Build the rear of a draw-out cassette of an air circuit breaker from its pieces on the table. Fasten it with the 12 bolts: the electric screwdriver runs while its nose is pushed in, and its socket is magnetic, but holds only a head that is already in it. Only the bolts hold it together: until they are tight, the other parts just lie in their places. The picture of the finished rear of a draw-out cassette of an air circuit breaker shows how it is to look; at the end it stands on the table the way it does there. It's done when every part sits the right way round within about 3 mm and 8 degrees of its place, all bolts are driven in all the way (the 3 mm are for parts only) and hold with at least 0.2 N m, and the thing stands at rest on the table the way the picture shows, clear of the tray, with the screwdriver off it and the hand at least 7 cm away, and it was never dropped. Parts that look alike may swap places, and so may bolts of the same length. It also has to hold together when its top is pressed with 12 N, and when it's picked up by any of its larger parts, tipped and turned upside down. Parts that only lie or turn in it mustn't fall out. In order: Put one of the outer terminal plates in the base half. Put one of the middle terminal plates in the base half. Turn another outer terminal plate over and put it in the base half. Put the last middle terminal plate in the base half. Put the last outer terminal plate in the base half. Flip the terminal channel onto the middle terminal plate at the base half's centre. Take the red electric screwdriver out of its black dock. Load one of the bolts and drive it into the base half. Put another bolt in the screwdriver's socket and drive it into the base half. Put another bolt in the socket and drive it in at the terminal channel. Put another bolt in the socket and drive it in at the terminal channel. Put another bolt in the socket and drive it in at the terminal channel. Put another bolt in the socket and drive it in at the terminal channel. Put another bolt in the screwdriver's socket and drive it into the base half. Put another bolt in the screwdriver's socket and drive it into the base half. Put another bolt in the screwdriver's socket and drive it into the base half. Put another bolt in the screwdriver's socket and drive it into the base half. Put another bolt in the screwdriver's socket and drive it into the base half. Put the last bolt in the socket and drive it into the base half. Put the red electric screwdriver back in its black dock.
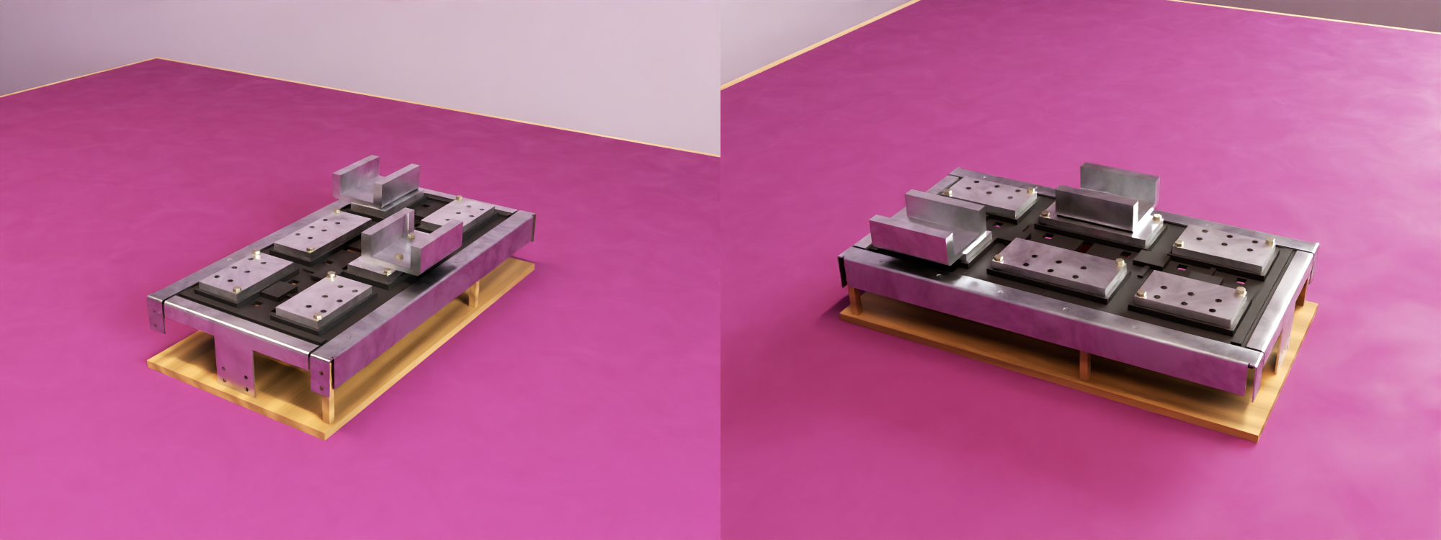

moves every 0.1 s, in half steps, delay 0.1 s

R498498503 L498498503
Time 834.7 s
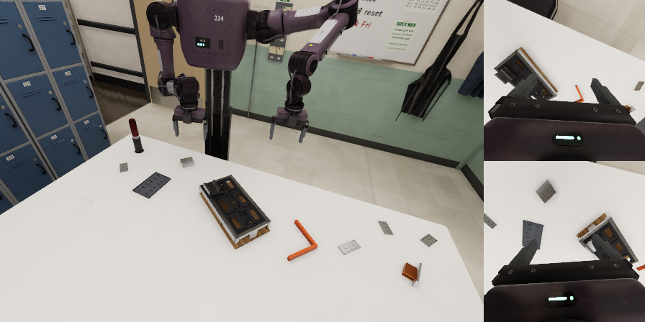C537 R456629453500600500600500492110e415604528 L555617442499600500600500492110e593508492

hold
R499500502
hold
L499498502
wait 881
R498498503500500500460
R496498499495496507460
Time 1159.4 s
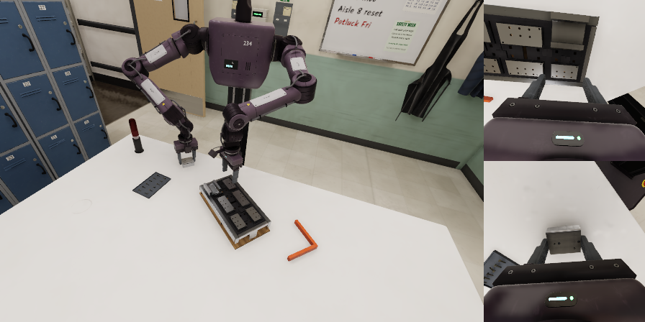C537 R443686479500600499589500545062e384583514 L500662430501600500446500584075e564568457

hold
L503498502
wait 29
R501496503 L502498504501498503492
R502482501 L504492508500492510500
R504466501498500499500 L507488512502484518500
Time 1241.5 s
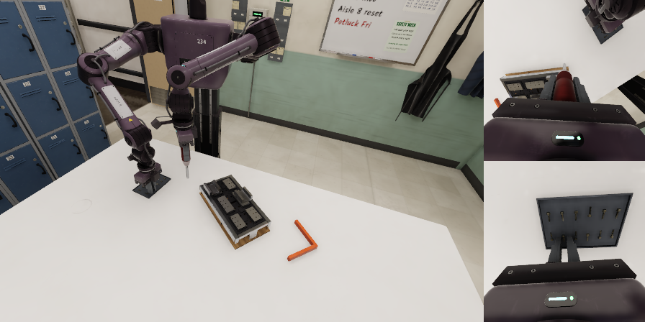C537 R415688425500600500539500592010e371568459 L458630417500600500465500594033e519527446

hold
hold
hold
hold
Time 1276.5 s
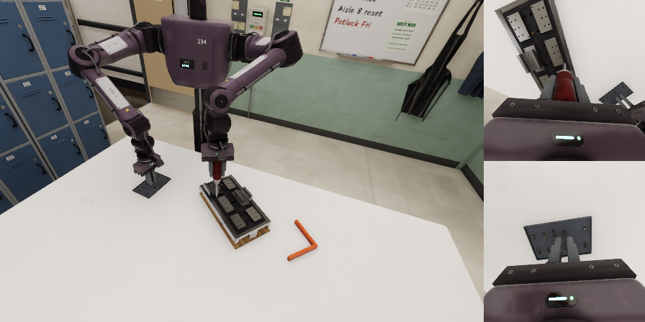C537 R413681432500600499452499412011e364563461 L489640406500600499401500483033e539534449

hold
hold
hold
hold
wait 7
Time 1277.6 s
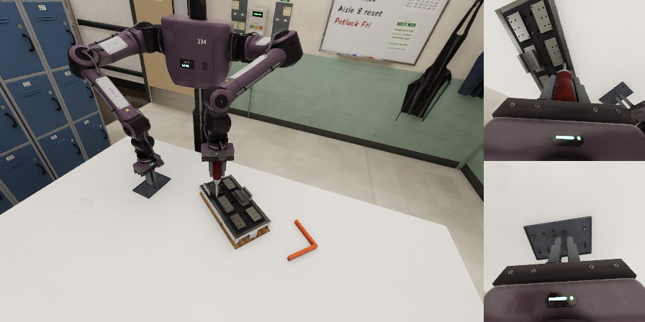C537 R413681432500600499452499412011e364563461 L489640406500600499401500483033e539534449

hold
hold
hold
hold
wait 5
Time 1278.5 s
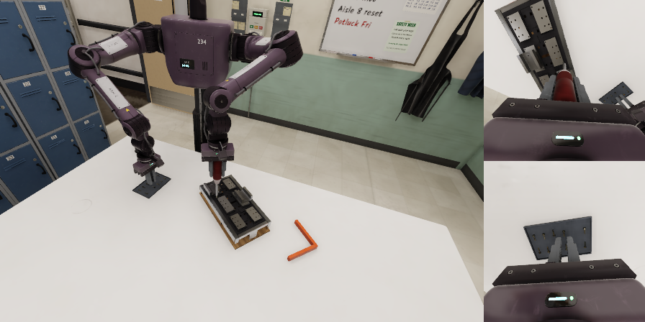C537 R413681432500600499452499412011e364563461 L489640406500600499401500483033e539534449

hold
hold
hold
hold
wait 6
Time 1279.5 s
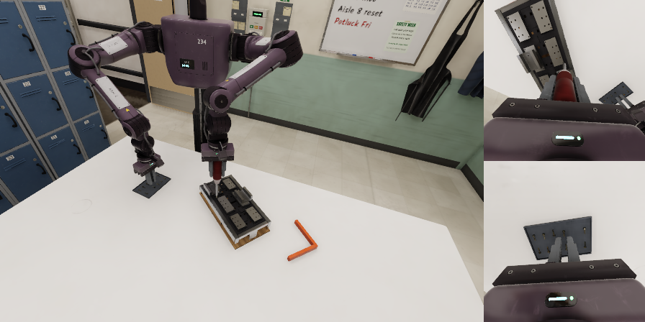C537 R413681432500600499452499412011e364563461 L489640406500600499401500483033e539534449

hold
hold
hold
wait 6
R501502503 L501498503
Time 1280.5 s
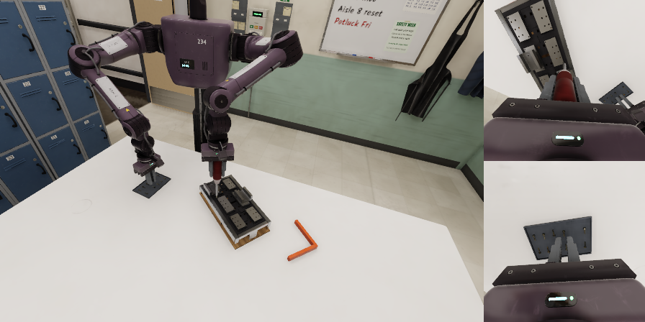C537 R413681432500600499452499412011e364563461 L489640406500600499401500483033e539534449

R499514504 L505500506
R498522503 L509504508
R499522502 L505504506
R499518502 L501504503
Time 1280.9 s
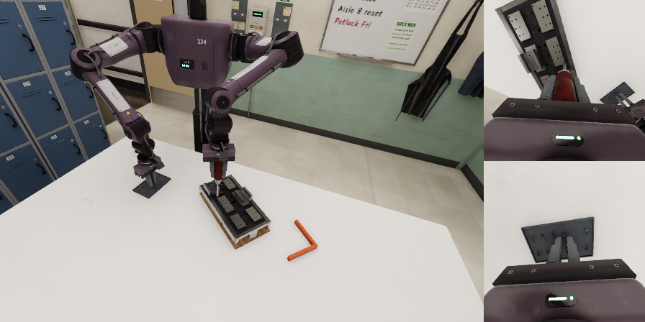C537 R412685432500600500452499412011e365565461 L490641406500600499401500483033e540535449

R501512503 L499502502
R501508503 L501500503
R499506502 L501500503
hold
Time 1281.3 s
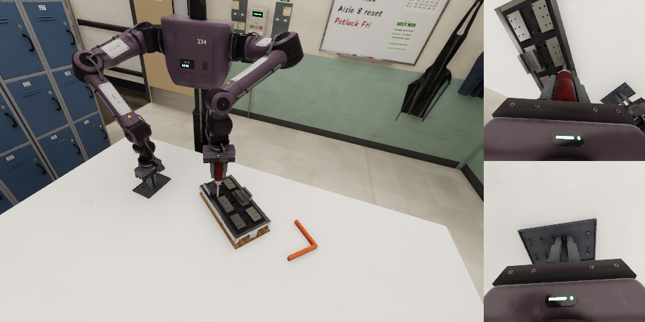C537 R412688432500600500452499412011e366567461 L490642406500600499401500483033e540535449

hold
R501500503500500500490
hold
L501498503
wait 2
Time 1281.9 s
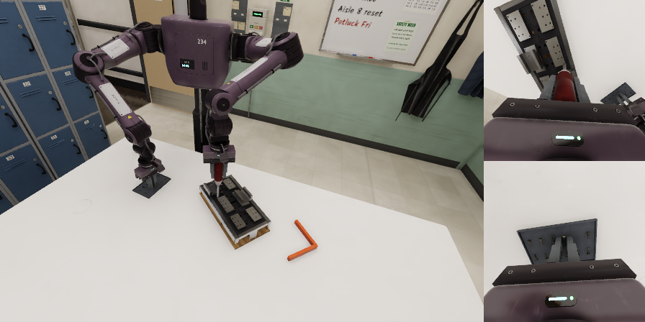C537 R412688432499600500452499412003e366567461 L490643406500600499401500483033e540536449

L501496503
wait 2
L499496504
L498496503
hold
L500498500
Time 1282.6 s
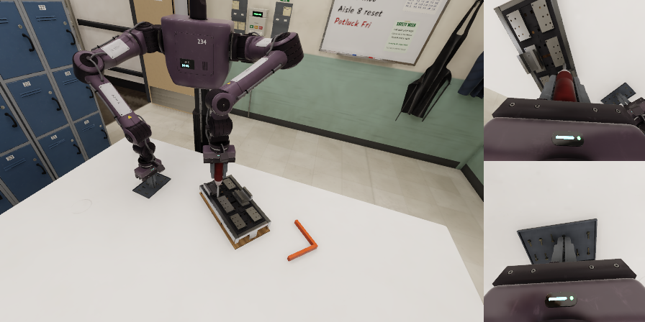C537 R412688432499600500452499412002e366567461 L490643406500600499401500483033e540536449

hold
L502498504
hold
hold
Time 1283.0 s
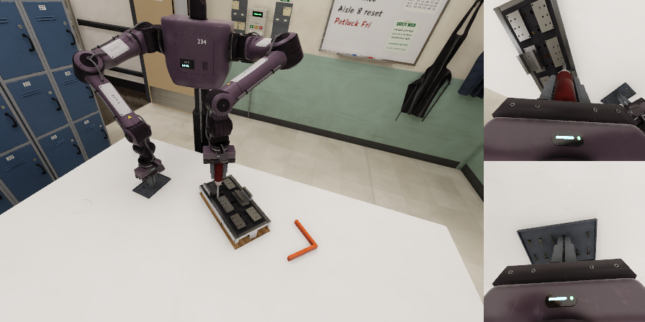C537 R412688432500600500452499412002e366567461 L490643406500600500401500483033e540536449

L499498502
hold
hold
hold
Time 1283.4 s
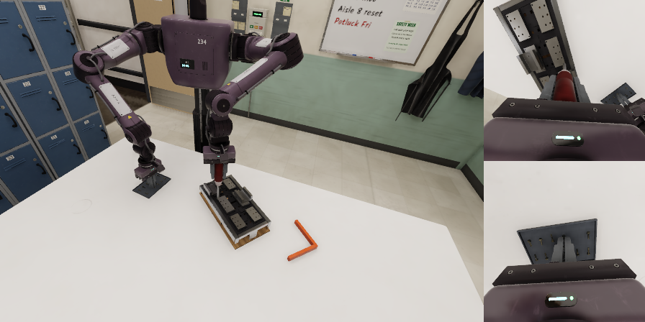C537 R412688432500600500452499412002e366567461 L490643406500600499401500483033e540536449

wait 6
R499496502 L499498502
L499500502
R502494501 L499502502
R502490501
R501488503 L499500502
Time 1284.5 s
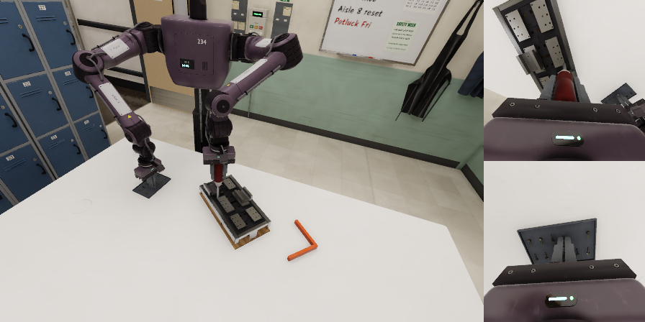C537 R413688432500600500452499412002e366567461 L490644406500600500401500483033e539536448

R498488503
R499488502 L501498503
R499488502 L502496504
R501488503
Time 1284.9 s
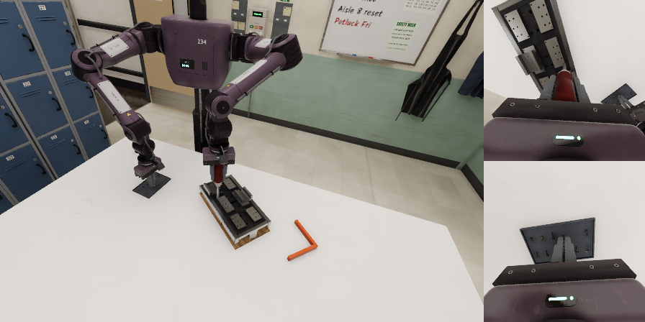C537 R413686432499600499452499412002e365565461 L490644406500600500401500483033e539537448

R501488503 L499496504
R499486502
R499486502 L498498503
L499498502
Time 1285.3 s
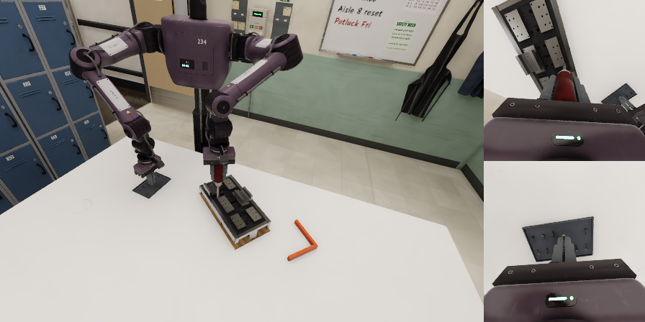C537 R413683432499600499452499412002e364564461 L490644406500600499401500483033e540537448

R501496503 L500498500
hold
L501498503
L501500506
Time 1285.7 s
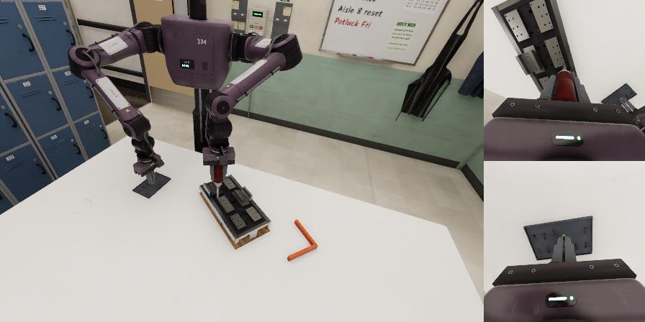C537 R413682432499600500452499412002e364563461 L490644406500600500401500483033e539537448

L501504506
L501506506
L501510506
hold
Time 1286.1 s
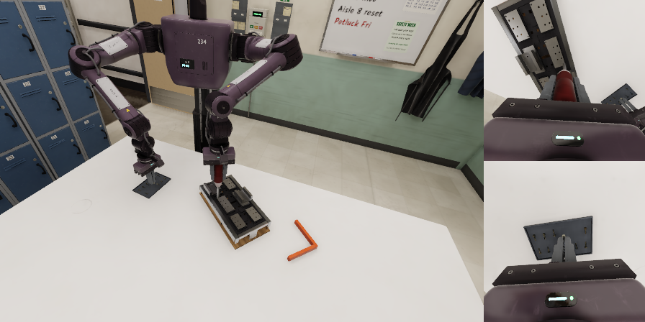C537 R413682433499600500452499412002e364563461 L490645406500600499401500483033e540537448

hold
L503506507
hold
L503508507
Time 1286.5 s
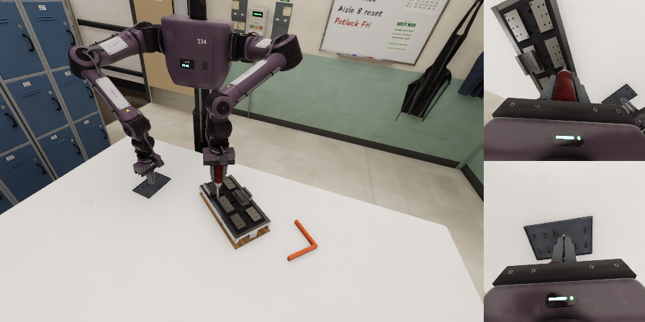C537 R413682433499600500452499412002e364563461 L490645406500600499401500483033e540537448

hold
L500508507
L499506504
L499506504
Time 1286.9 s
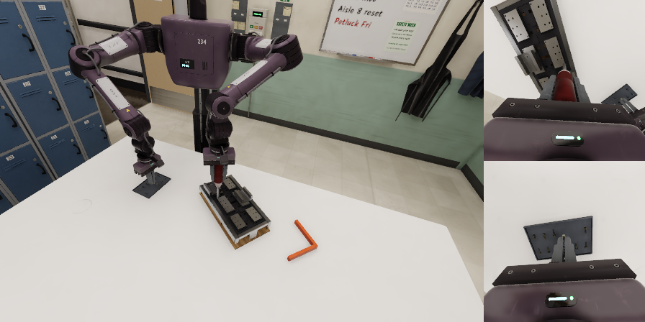C537 R413682433499600500452499412002e364563461 L490645407500600498401500483033e540537448

L501506503
L502508504
hold
L504506505
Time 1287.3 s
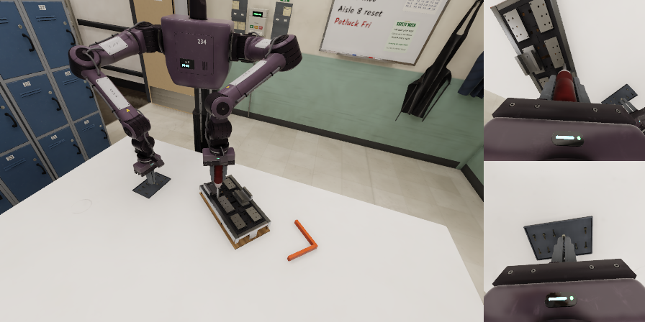C537 R413682433499600500452499412002e364563461 L490645406501600499401500483033e539537448

L504506505
L503508507
hold
hold
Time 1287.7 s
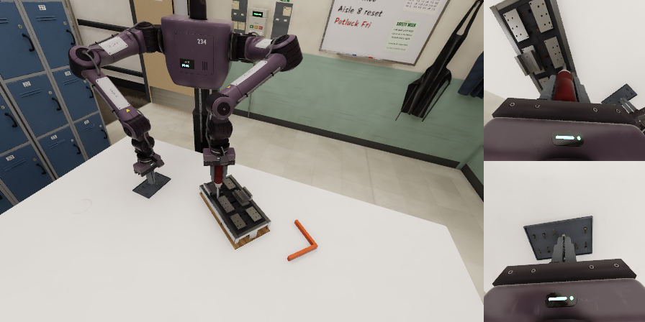C537 R413682433499600500452499412002e364563461 L490645406500600499401500483033e540538448

L501506506
hold
hold
L501508506
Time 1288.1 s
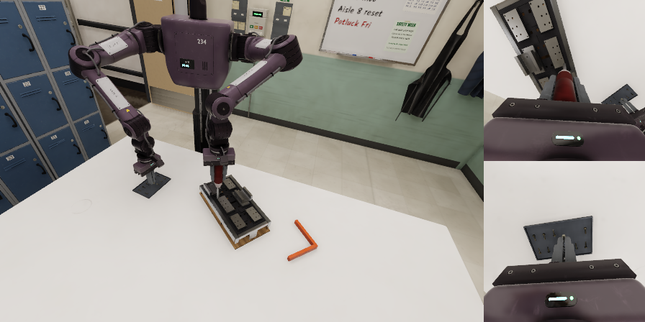C537 R413682433499600500452499412002e364563461 L490646406500600499401500483033e540538448

hold
hold
hold
hold
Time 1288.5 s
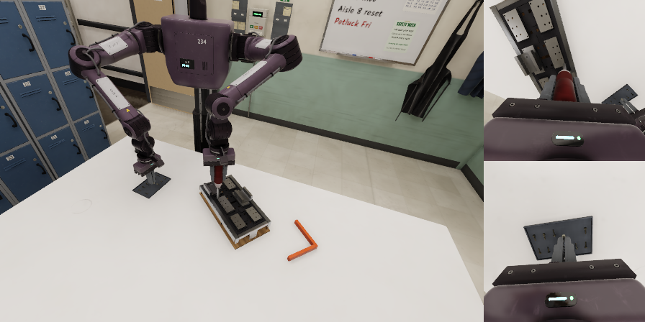C537 R413682433499600500452499412002e364563461 L490646406500600499401500483033e539538448

hold
L501508506
hold
hold
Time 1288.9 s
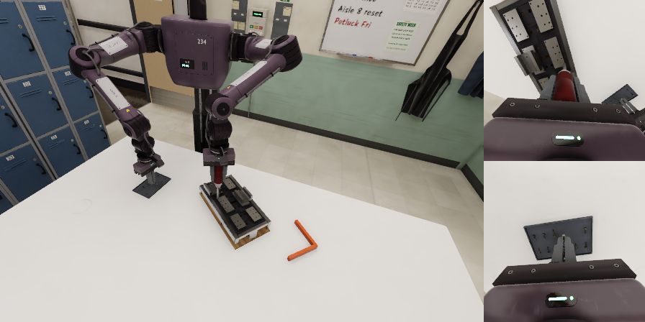C537 R413682433499600500452499412002e364563461 L490646406500600499401500483033e539538448

hold
hold
hold
hold
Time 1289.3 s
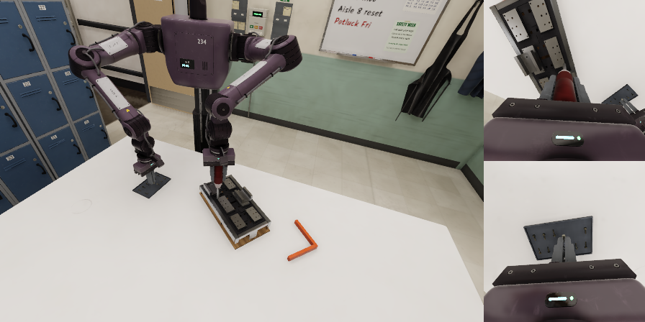C537 R413682433499600500452499412002e364563461 L490646406501600499401500483033e539538448

hold
L501508506
hold
hold
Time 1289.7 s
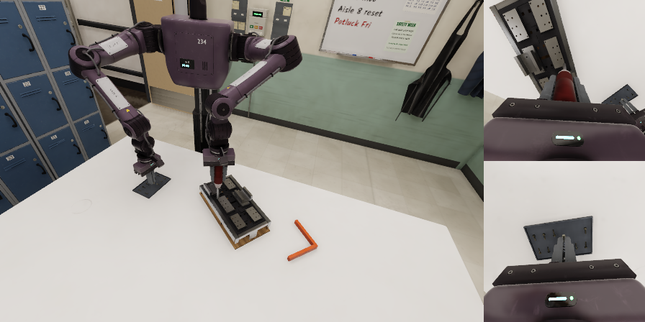C537 R413682433499600500452499412002e364563461 L490646406501600499401500483033e539538448

hold
hold
hold
L501508506
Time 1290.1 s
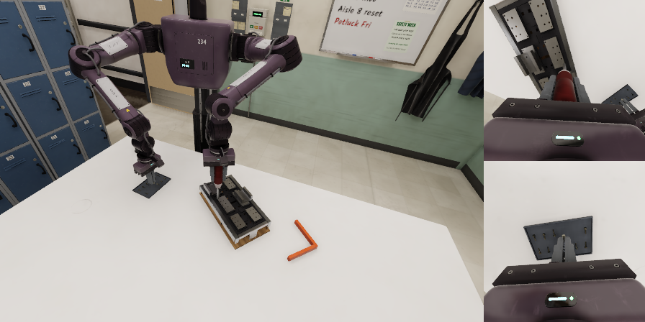C537 R413682433499600500452499412002e364563461 L490646406500600499401500483033e539538448

hold
hold
hold
hold
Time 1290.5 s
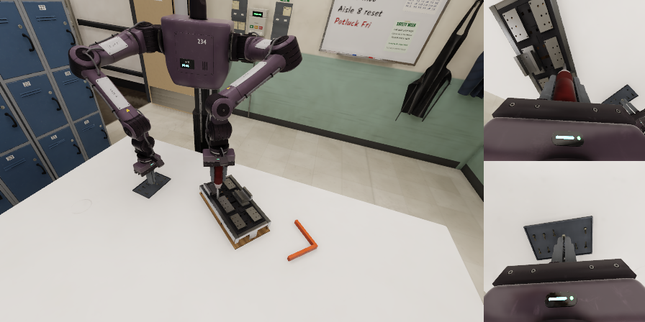C537 R413682433499600500452499412002e364563461 L490646406500600499402500483033e539538448

hold
L501506506502502501500
hold
hold
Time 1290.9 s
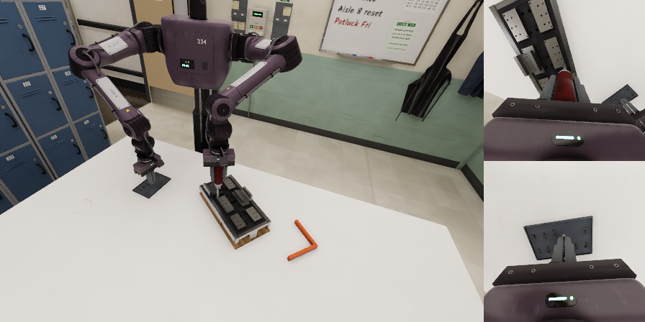C537 R413682433499600500452499412002e364563461 L490646406500600499401500483033e539538448

hold
hold
hold
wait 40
R504498501498500496500 L501504506
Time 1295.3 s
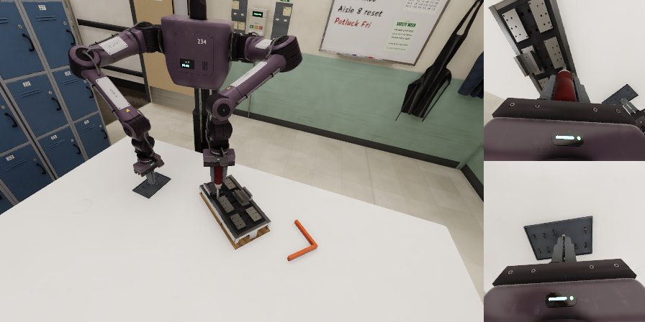C537 R413682433499600500452499412002e364563461 L490646406500600499401500483033e539538448

R517494497492502487500 L501496503
R530490491483502476500 L499490502
R542486488476502464500 L499484502
R553480486472504456500 L496474502500502500500
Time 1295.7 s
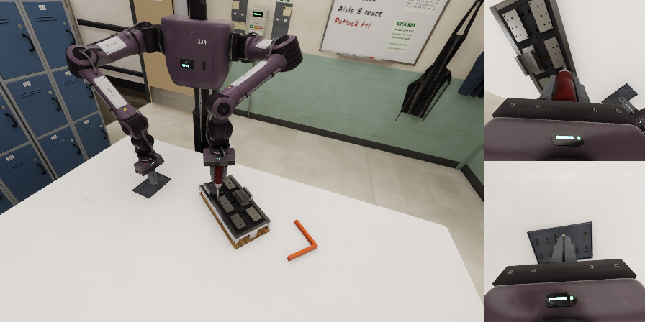C537 R416681431509599493451498413002e359564464 L490646406500600500401500484033e539538448

R562474484467504449500 L492462504500508500500
R567470480463504441500 L485462507500518500500
R568468479462504438500e470542547 L476470510500530500500
R568466479462504438500 L467480513500542500500
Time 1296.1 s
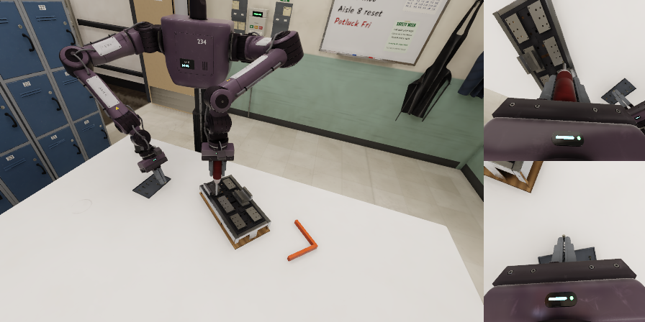C537 R430676427544585470448497415002e347568475 L488639407500600500400500491033e540534449

R566464477462504438500 L460486516500550500500
R564462481463504441500 L459488518500552500500e461482493
R560464483465504445500 L458486515500552500500
R556470485471502454500 L460484516500554500500
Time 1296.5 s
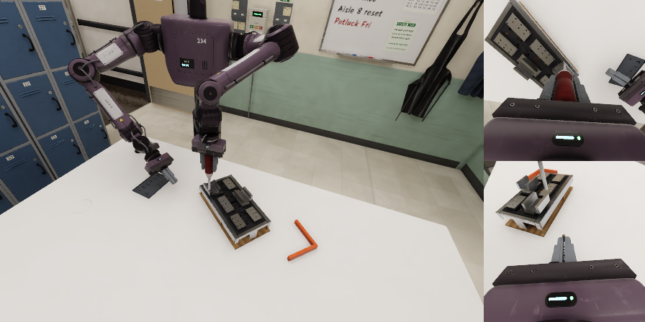C537 R445669422573546450444499417002e348582482 L480636409500600500404500527033e533530448

R549480485481500468500 L459484518499554502500
R539488485488500482500 L459486518500552500500
R527494489 L460486516500552500500
R517498492 L458486515500552500500
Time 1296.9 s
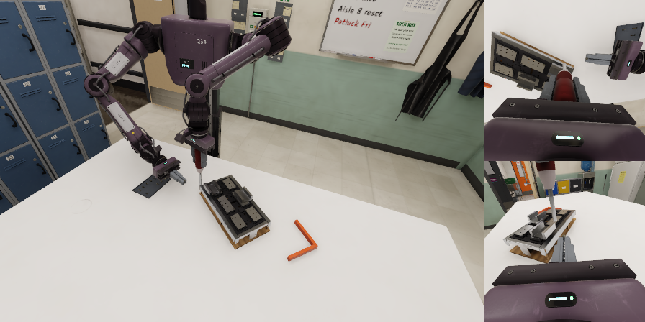C537 R455664418581517444443500418002e357594483 L470633413500600500423500564033e526526447

L461488515500548500500
L467488513499542502500
L475488512499534502500
R501498503500500500500 L483490510500524500500
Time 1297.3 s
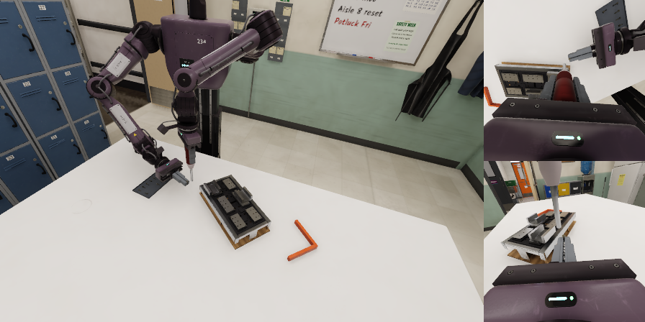C537 R457664416581517444443500418002e358595482 L461631416500600500452500588033e519523447

L490494508500516500500
L492496504500510500500e486494500
L498496503
hold
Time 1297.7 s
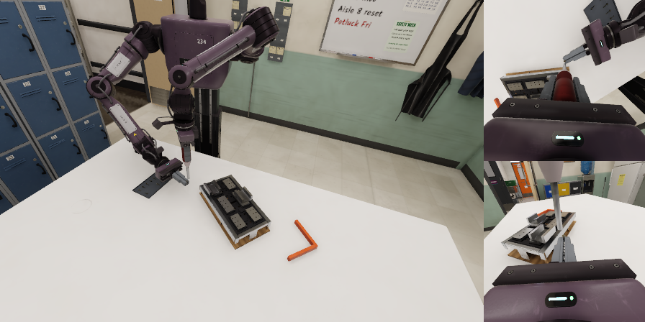C537 R457664416581517444443500418002e358595482 L458630417500600500465500594033e516521447

hold
hold
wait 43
L497502501
L494508498
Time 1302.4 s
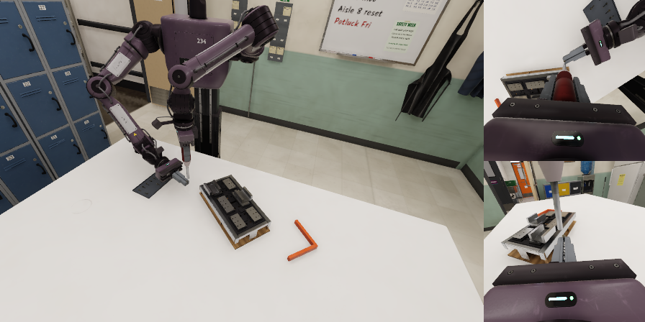C537 R457664416581517444443500418002e358595482 L458630417500600500465500594033e516521447

L494508498
L497506501
L501504503
L501502503
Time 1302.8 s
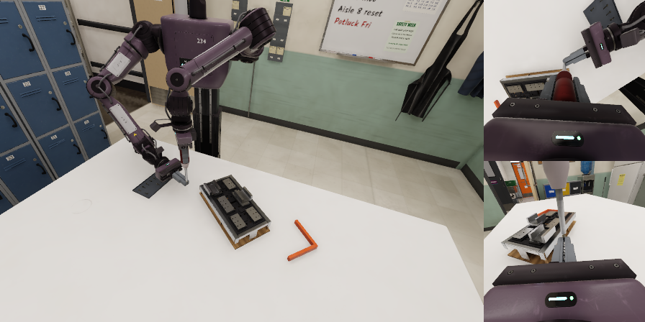C537 R457664416581517444443500418002e358595482 L457632416500600500465500594033e514523447

L501500503
L502500501
L502500501500484500500
L502498501499464502500
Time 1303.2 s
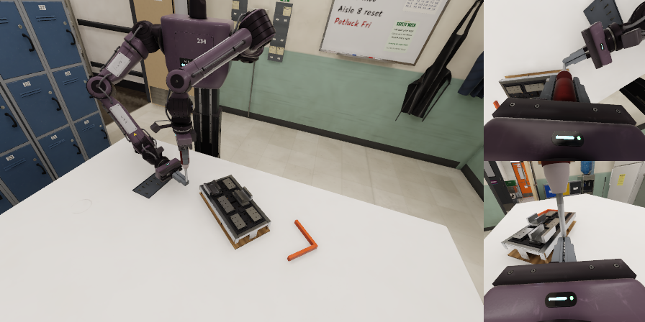C537 R457664416581517444443500418002e358595482 L457633416500600500465500594033e514523446

R503496502 L503498502499452502500
L505498503500448500500
L502498504498448499500
L501500503498446499500
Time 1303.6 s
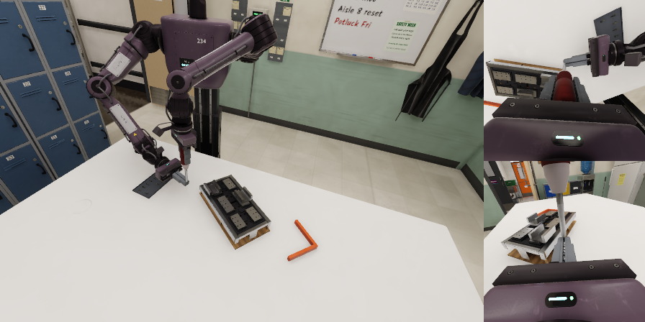C537 R457664416581517444443500418002e359595482 L457633416500600500436500577033e516526446

L501500503500446500500
L501500503499446502500
R501496503499500497500 L501500503499446502500e499514497
L499500502500448500500
